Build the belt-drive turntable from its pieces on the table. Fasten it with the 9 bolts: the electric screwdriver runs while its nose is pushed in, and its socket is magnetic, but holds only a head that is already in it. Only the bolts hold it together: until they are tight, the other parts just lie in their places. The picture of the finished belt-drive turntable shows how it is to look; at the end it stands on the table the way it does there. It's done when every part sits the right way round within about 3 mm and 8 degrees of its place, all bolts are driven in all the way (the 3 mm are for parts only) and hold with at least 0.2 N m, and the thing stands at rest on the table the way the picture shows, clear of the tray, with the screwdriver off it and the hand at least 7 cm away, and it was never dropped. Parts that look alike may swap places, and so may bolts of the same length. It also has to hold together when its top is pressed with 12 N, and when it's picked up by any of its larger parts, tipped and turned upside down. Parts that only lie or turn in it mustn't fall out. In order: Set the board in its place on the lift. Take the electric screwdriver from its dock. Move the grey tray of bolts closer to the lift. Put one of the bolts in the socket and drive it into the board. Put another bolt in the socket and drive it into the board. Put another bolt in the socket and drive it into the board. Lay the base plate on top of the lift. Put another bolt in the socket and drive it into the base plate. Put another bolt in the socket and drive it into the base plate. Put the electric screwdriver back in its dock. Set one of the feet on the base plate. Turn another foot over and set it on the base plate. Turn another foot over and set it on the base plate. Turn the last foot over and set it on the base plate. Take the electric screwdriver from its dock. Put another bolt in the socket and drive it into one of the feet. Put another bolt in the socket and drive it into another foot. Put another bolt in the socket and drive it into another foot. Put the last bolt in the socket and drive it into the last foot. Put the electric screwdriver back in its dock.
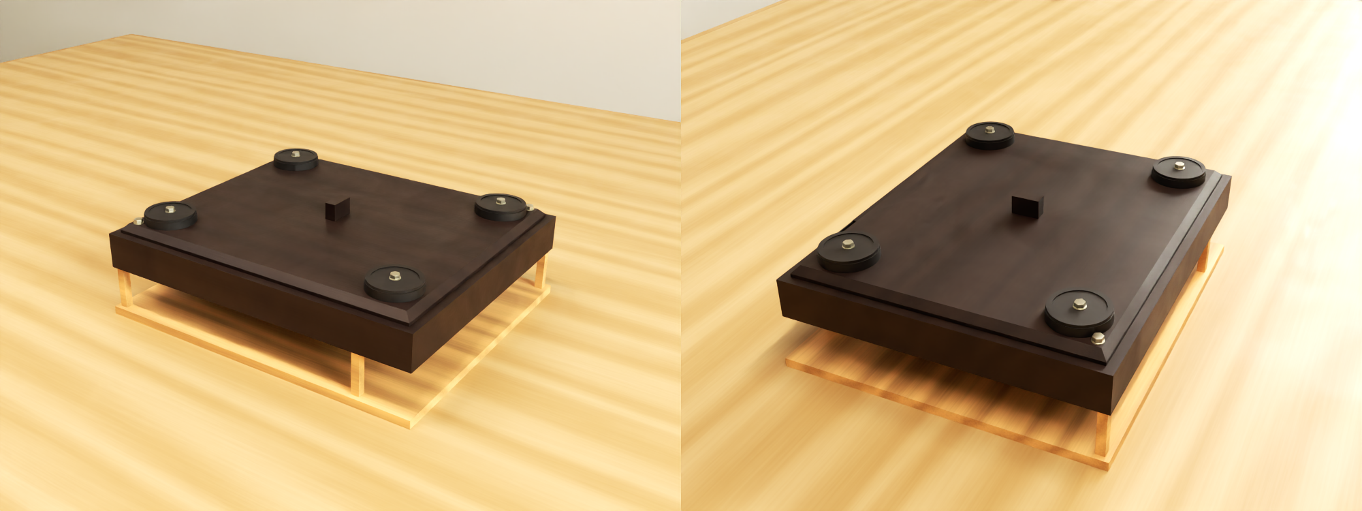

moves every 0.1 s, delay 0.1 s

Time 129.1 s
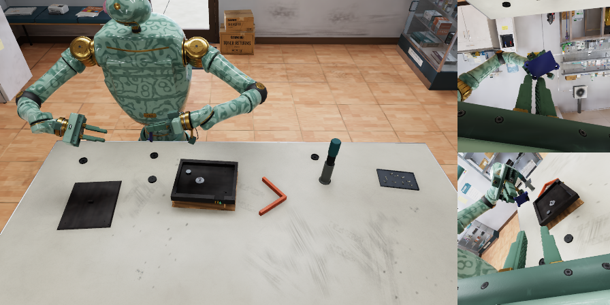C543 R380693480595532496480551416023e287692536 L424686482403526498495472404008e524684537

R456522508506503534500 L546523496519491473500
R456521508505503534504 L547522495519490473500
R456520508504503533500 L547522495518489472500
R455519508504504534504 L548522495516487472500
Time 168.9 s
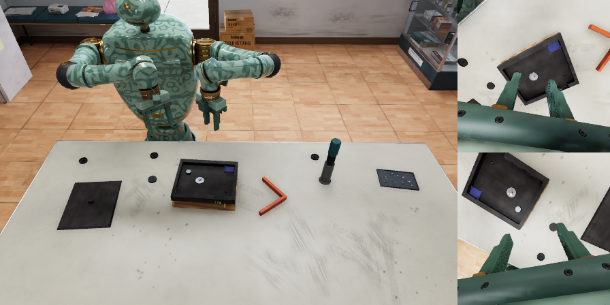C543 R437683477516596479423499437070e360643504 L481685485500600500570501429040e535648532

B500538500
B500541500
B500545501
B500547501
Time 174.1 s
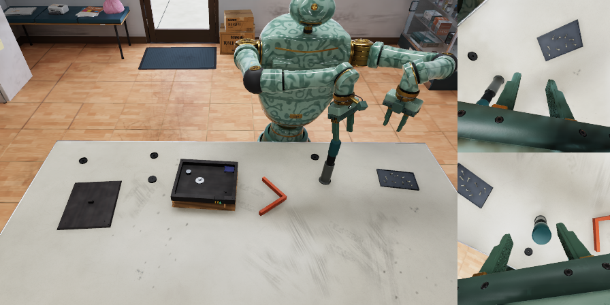C543 R598689475515596478422498437070e519646501 L644685483500600501570501429040e697648530

R500500501
hold
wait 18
R498503500
R495508500500500500503
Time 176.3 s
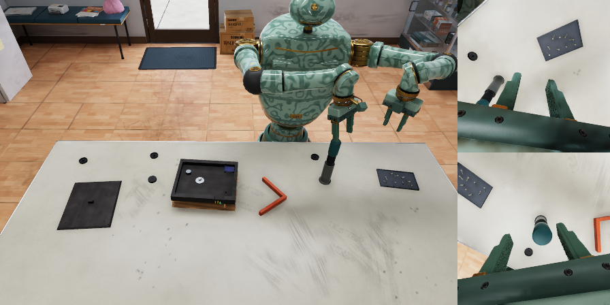C543 R598689475515596479422498437070e519647500 L644685483500600500570501429040e697648530

R493515500
R492522499500500500491
R495527499
R498527500500500500494
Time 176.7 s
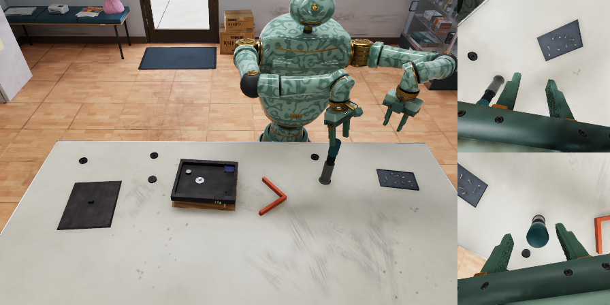C543 R595696475515596479422498437061e516651500 L644685483500600500570501429040e697648530

R500526500
R500527500500500500497
R499522500
R499515500
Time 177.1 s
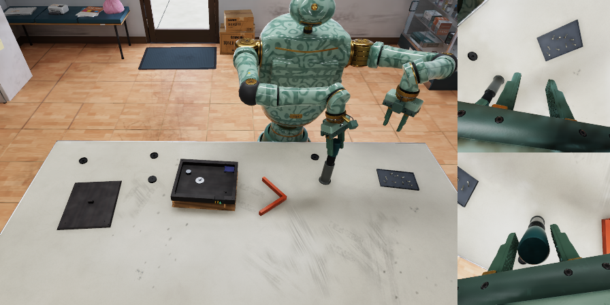C543 R595708474515597479422498437052e515659500 L644685484500600500570501429040e697648530

R499508501
hold
hold
R500499500
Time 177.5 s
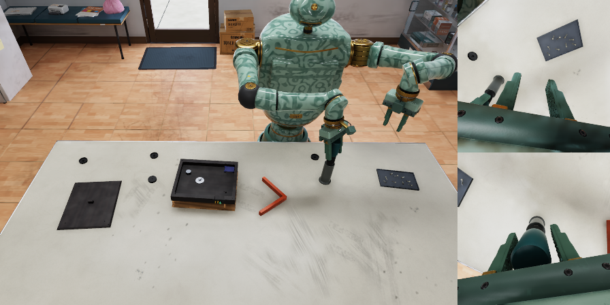C543 R594712474515596479423498437052e515662500 L644685483500600500570501429040e697648530

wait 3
R500499501500500500460
R500499501500500500460
R500500500500500500463
hold
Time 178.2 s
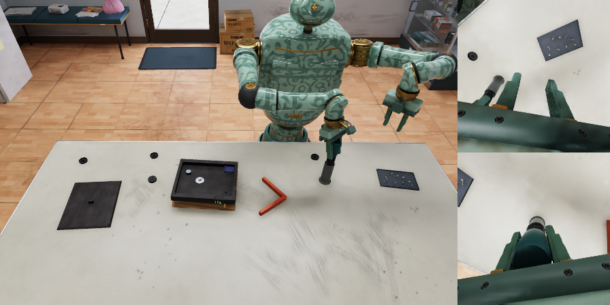C543 R595712475515597479423499437037e515662500 L644685484500600500570501429040e697648530

hold
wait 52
R499499500 L500500500500500500504
R499495500 L502504500500503500500
R500488501 L506509499500507500513
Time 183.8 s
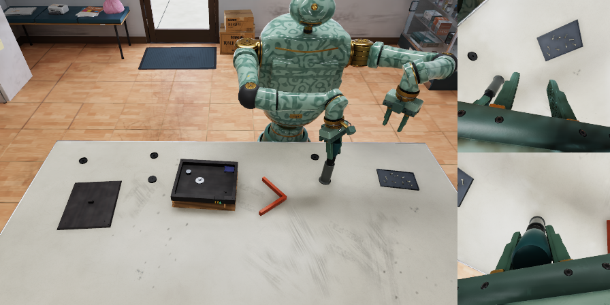C543 R595712474516597479423499437037e515662500 L644686483499600500570501429044e697648530

R500477501 L512518498500513500500
R501467502 L518527496500519500516
R500462502 L522536495500524499500
R500460501 L525542493499528499517
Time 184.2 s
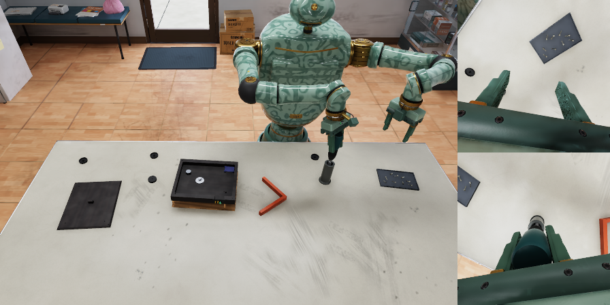C543 R595702475515597479422499437037e515656500 L650695482500600501552501414073e700651533

R500461501e503479502 L525543493499529500500
R500462502 L525541493500529500516
R491468505 L525541493500529499500
R479474508 L524541492499527499504
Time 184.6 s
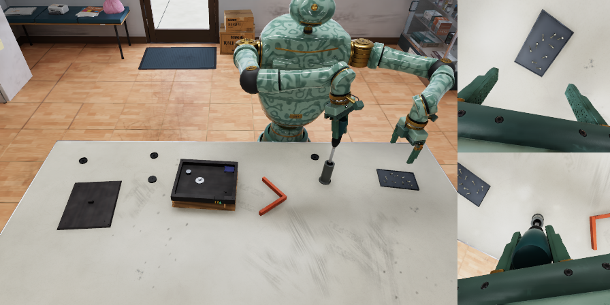C543 R594685475516597479422499437037e516646500 L661714478500600501510501400106e703658537

R465486511 L517538494499519500500
R454494514 L510535497499512500500
R450498517 L504527498
R452499518 L501516500
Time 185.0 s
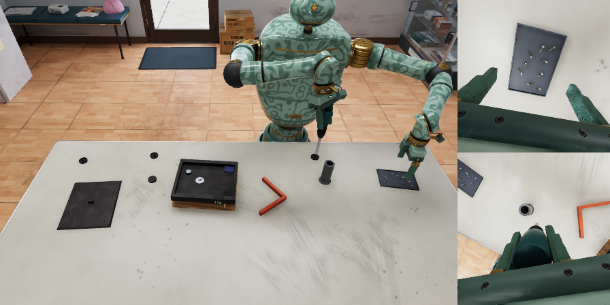C543 R578680480516596478423499437037e502641503 L668731476501600501484501401110e703663538

R452500519 L500508501
R451500519e453506518
R450500518
R451500516
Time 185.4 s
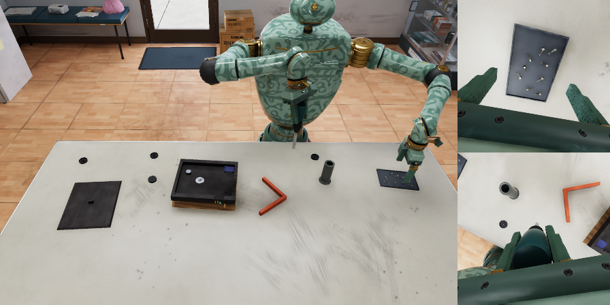C543 R557680488516596478423499437037e481642509 L668734476501600500484500401110e703665538

R456500515
R462499514
R473500511
R484500507
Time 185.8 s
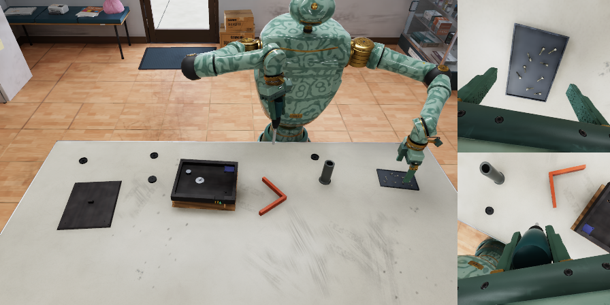C543 R539680494516596478422499437037e463644520 L668734476501600500484500401110e703665538

R492500504
hold
hold
hold
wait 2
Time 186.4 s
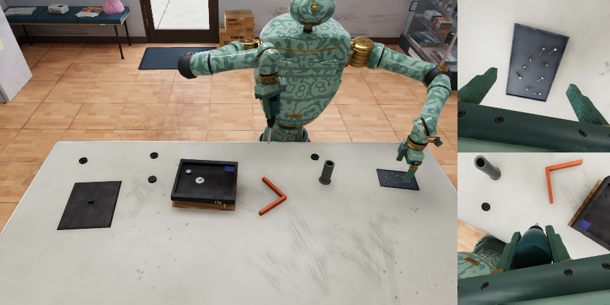C543 R536681496516597479422499437037e459645524 L668734476501600500484500401110e703665538

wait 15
L500501500
L501504500
L501509501
L501516502
L501520501
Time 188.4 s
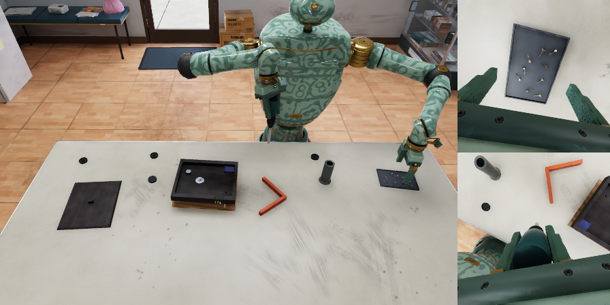C543 R536681496516597479423499437037e459645524 L668736476501600500484500401110e703666538

L500519501
L500515502
L500511502
L500508501
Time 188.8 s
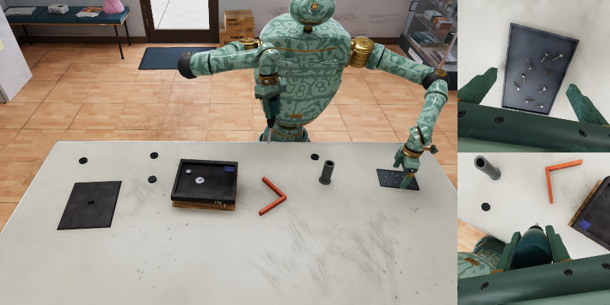C543 R536681495516597479422499437037e459645524 L668744476501600500484500401110e702669537

L500504500
hold
hold
hold
hold
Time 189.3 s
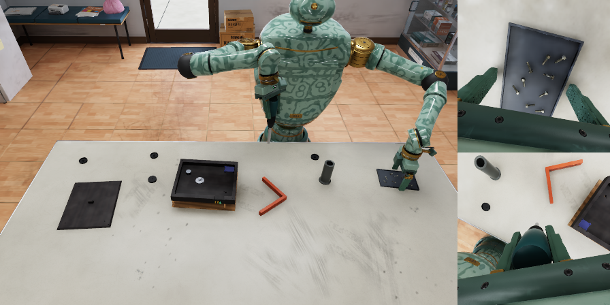C543 R536681496516597479423499437037e459645524 L668747476501600500484500401110e702670537

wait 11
L500500501
L500501501
hold
L500502500
L500503500
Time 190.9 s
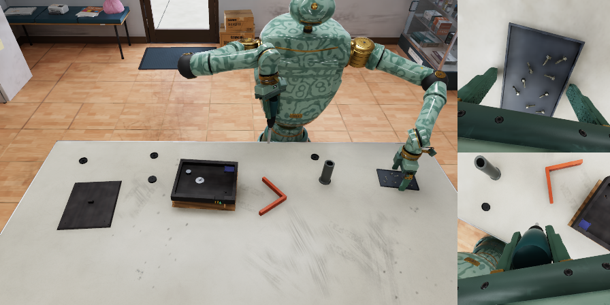C543 R536681496516597479423499437037e459645524 L668747476501600500484500401110e702670537

L500503500
L500503501
L500499501
hold
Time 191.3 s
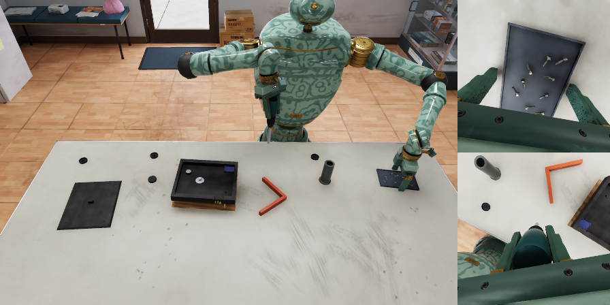C543 R536681496516597479422499437037e459645524 L668748476501600501484501401110e701670537

L500499500
hold
L500499500500500500500
hold
hold
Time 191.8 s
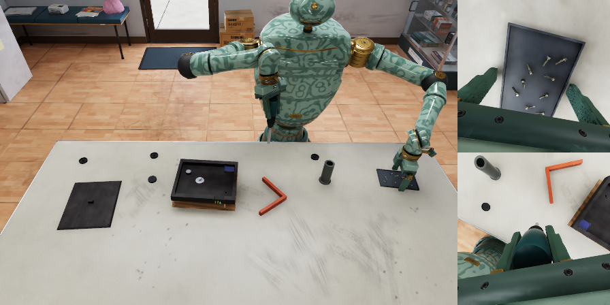C543 R536681496516597479422499437037e459645524 L669748476501600500484500401110e701670537

hold
L500500501500500500460
L500500501500500500460
L500500501500500500460
L500500501500500500490
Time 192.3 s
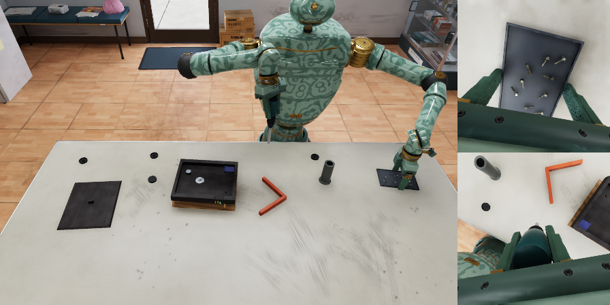C543 R536681495516597479422499437037e459645524 L669748476501600500484500401096e701670537

L500500501500500500490
L500500501500500500490
hold
hold
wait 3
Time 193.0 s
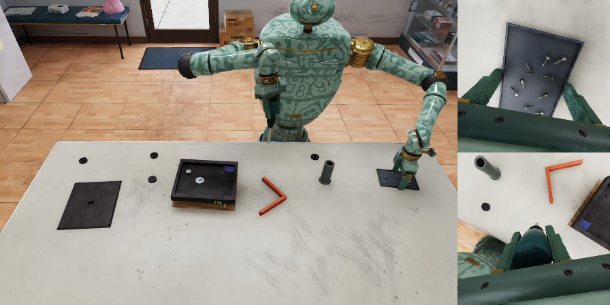C543 R536681496516597479423499437037e459645524 L669748476501600500484500401096e701670537

hold
hold
hold
hold
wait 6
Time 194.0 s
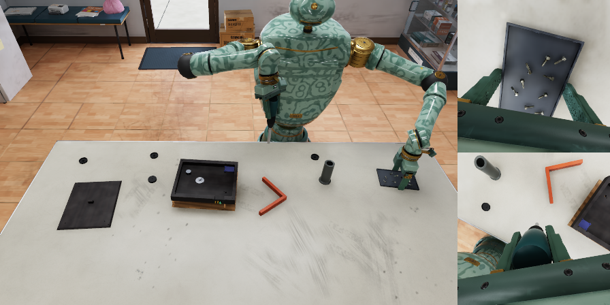C543 R536681496516597479423499437037e459645524 L669748476501600500484500401096e701670537

hold
hold
hold
hold
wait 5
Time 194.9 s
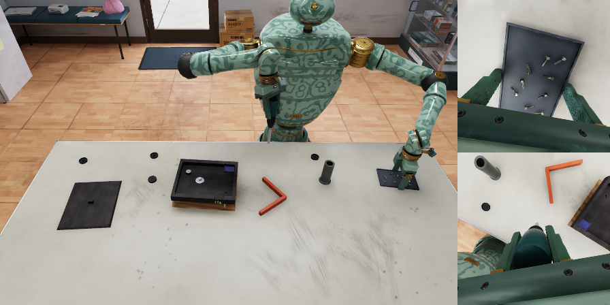C543 R536681496516597479423499437037e459645524 L669748476501600500484500401096e701670537

hold
hold
hold
hold
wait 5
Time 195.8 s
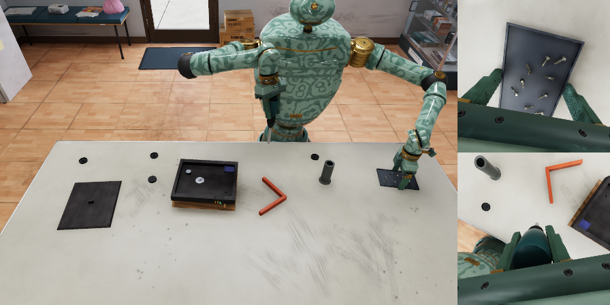C543 R536681496516597479423499437037e459645524 L669748476501600500484501401096e701670537

hold
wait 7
R500497501 L500498500
R500493501 L500494500
R500486501 L500490500
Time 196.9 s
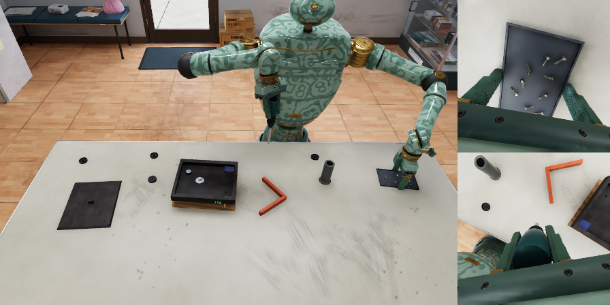C543 R536681496516597479423499437037e459645524 L669748476501600500484501401096e701670537

R499476501 L500485499
R499471502 L499479500
R500476502 L498478500
R500484502 L494478501
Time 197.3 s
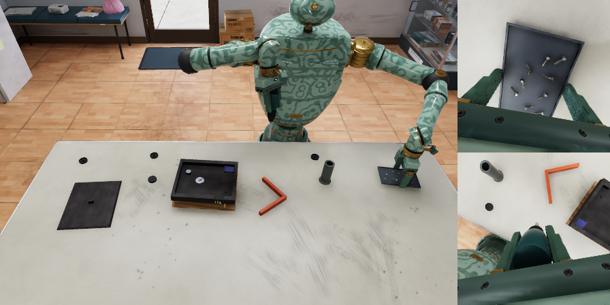C543 R536672495516597479422499437037e460639525 L669743476501600500484501401096e702669537

R500492502 L487472502
L479465503
L470463504
L463466506
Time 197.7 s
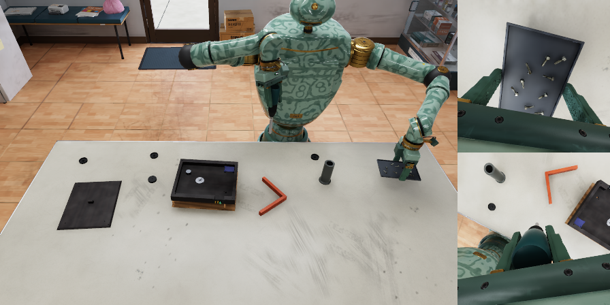C543 R536668496515597479422499437037e461637525 L663732477501600500484500401096e702665537

L458473507
L453481507500501500500
L450488507
L448493508e477500473
